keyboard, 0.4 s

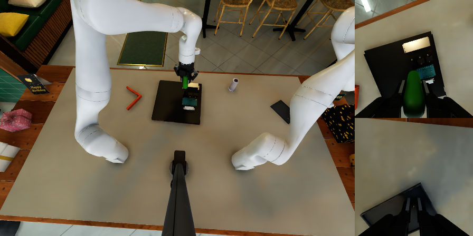R 721 777 419, 0 100 0, 3 0 -100, 11. L 47 623 556, 2 100 3, 92 -1 -38, 31. Camera 805, 0 89 45, 100 0 0

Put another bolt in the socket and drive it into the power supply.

R> a12 r1 L> x10
